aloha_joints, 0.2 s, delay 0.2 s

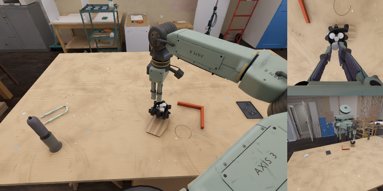R joints 68 111 -82 108 -68 91 159, 676 -81 149, 0 0 -100, -89 46 0, 19. Torso joints 581. Base. Camera 239 -3 556, 73 -3 -68, -4 -100 0
[1.179, 1.939, -1.425, 1.880, -1.185, 1.595, 2.777, 0.16, 0.581, 0.000, 0.000, 0.000]

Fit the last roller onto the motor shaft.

[1.180, 1.935, -1.456, 1.906, -1.190, 1.556, 2.890, 0.08, 0.581, 0.000, 0.000, 0.000]
